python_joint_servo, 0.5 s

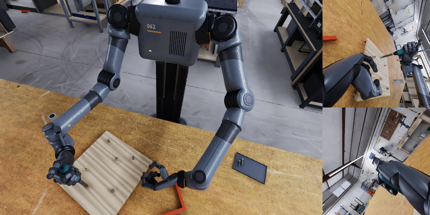R joints 27 10 18 65 108 -63 -3, 680 -149 1013, 3 97 23, 99 -6 14, 0, tips 69 94 79, 24 43 83, 6 39 78, -12 32 70. L joints 38 34 -46 59 136 -57 14, 568 30 872, -44 -90 4, -78 41 47, 10, tips 17 -28 107, 26 -65 109, 6 -44 75, -13 -40 66. Torso joints 707. Base. Camera 780 136 1542, -63 -15 -76, -25 97 2
right.servo_j([0.465, 0.170, 0.308, 1.142, 1.889, -1.093, -0.059])
right.gripper.move(0.000)
right.move_thumb(0.069, 0.094, 0.079)
right.move_index(0.024, 0.043, 0.083)
right.move_middle(0.006, 0.039, 0.078)
right.move_ring(-0.012, 0.032, 0.070)
left.servo_j([0.664, 0.587, -0.807, 1.035, 2.382, -0.998, 0.238])
left.gripper.move(0.010)
left.move_thumb(0.017, -0.028, 0.107)
left.move_index(0.026, -0.065, 0.109)
left.move_middle(0.006, -0.044, 0.075)
left.move_ring(-0.013, -0.040, 0.066)
torso.move(0.707)
base.move(0.000, 0.000, 0.000)

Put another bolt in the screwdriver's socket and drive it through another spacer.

right.servo_j([0.473, 0.169, 0.315, 1.118, 1.892, -1.102, -0.073])
right.move_thumb(0.066, 0.095, 0.079)
right.move_index(0.024, 0.043, 0.078)
right.move_middle(0.006, 0.040, 0.073)
right.move_ring(-0.012, 0.035, 0.065)
left.servo_j([0.548, 0.774, -0.760, 1.122, 2.446, -1.118, 0.173])
left.gripper.move(0.000)
left.move_thumb(0.018, -0.036, 0.104)
left.move_index(0.026, -0.058, 0.106)
left.move_middle(0.006, -0.044, 0.071)
left.move_ring(-0.013, -0.040, 0.063)
torso.move(0.705)
